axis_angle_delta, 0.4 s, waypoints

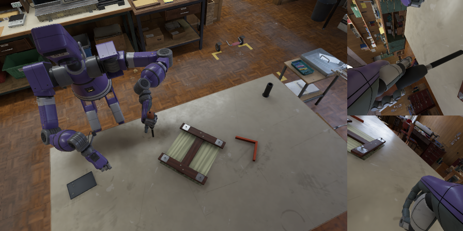R 559 -16 92, 1 6 -100, 89 46 4, 0, tips 18 40 106, 19 53 108, 7 44 64, -10 43 57. L 577 309 311, 74 54 -41, -56 83 8, 0, tips 65 -96 79, 21 -30 72, 5 -26 64, -11 -25 57. Base. Camera 1136 202 1119, -58 19 -79, 37 93 -5

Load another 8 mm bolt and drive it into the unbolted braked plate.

right position: -0.5 -0.5 3.8; rotation: -0.15 -0.19 0.97 18.2; thumb: 0.0 0.3 -0.1; index: 0.1 -0.4 -0.2; middle: 0.0 0.0 0.0; ring: 0.0 0.0 -0.1
left position: 2.0 -6.1 -0.3; rotation: -0.40 0.45 -0.80 10.1; thumb: -0.1 -0.1 0.1; index: 0.0 0.0 -0.3; middle: 0.0 -0.3 -0.4; ring: 0.0 -0.2 -0.4
base: 0.0 0.0 0.0
